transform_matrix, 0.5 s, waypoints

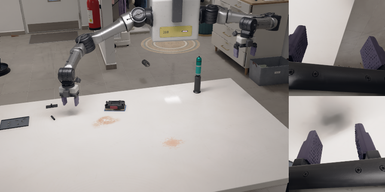R 466 -659 65, 0 1 -100, 27 96 0, 58. L 401 340 275, 1 0 -100, -14 99 0, 94. Base. Camera 2123 -390 948, -88 8 -46, 10 100 -2
right matrix: -0.962 0.273 -0.001 0.466 0.273 0.962 0.005 -0.659 0.003 0.005 -1.000 0.065; gripper: 0.058
left matrix: -0.990 -0.144 0.005 0.401 -0.144 0.990 0.000 0.340 -0.005 0.000 -1.000 0.275; gripper: 0.094
base: 0.000 0.000 0.000

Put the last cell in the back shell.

right matrix: -0.706 0.708 0.004 0.466 0.708 0.706 0.000 -0.710 -0.003 0.003 -1.000 0.062
left matrix: -0.990 -0.144 0.005 0.401 -0.144 0.990 0.000 0.340 -0.005 0.000 -1.000 0.276
